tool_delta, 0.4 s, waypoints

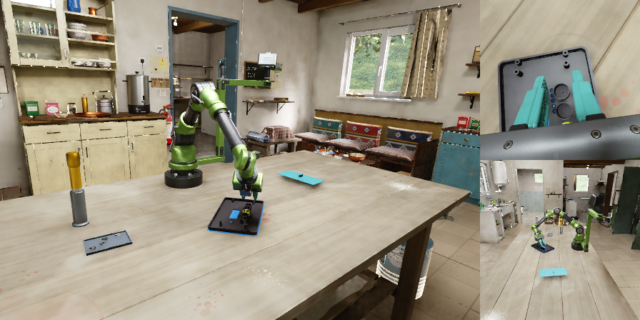R 48 379 956, 12 75 65, 98 0 -17, 32. Camera 438, 1 25 97, 100 -3 0

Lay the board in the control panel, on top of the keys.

R550536507493489508503
